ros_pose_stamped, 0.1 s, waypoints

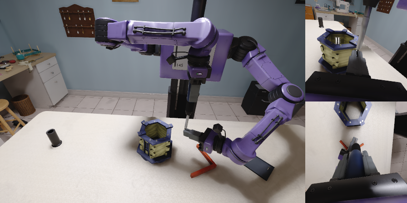R 406 -14 336, 0 2 -100, -100 -7 0, 34. L 412 -8 148, -49 -85 -18, -87 50 0, 2. Base. Camera 889 -95 620, -82 -12 -56, -15 99 1
right_pose: {position: {x: 0.4058, y: -0.0138, z: 0.3362}, orientation: {x: -0.732, y: 0.681, z: 0.009, w: 0.008}}
right_gripper: {position: 0.0340}
left_pose: {position: {x: 0.4119, y: -0.0085, z: 0.1481}, orientation: {x: 0.384, y: -0.666, z: 0.321, w: 0.552}}
left_gripper: {position: 0.0021}
base: {forward: 0.0000, left: 0.0000, turn_left: 0.000}

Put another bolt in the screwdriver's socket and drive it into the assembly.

right_pose: {position: {x: 0.4066, y: -0.0149, z: 0.3254}, orientation: {x: -0.732, y: 0.682, z: 0.003, w: 0.003}}
right_gripper: {position: 0.0246}
left_pose: {position: {x: 0.4119, y: -0.0084, z: 0.1486}, orientation: {x: 0.386, y: -0.666, z: 0.322, w: 0.551}}
left_gripper: {position: 0.0037}
